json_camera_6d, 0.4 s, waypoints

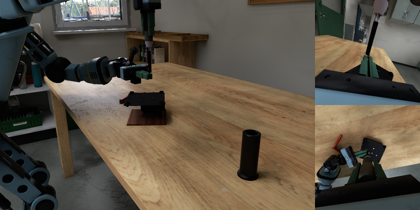R -32 -257 936, 3 95 32, 49 26 -83, 35. L -35 -107 992, 56 26 -79, -83 19 -53, 3. Base. Camera 356, -2 -95 -31
{"right": {"position": [-0.032, -0.257, 0.936], "rotation": [0.870, -0.185, 0.457, 0.492, 0.262, -0.830], "gripper": 0.035}, "left": {"position": [-0.035, -0.107, 0.992], "rotation": [-0.015, -0.947, -0.320, -0.827, 0.192, -0.528], "gripper": 0.003}, "base": [0.000, 0.000, 0.000]}

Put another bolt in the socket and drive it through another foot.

{"right": {"position": [-0.033, -0.257, 0.936], "rotation": [0.871, -0.175, 0.459, 0.491, 0.267, -0.829], "gripper": 0.000}, "left": {"position": [-0.033, -0.113, 0.992], "rotation": [-0.015, -0.947, -0.320, -0.826, 0.192, -0.529], "gripper": 0.005}, "base": [0.000, 0.000, 0.000]}
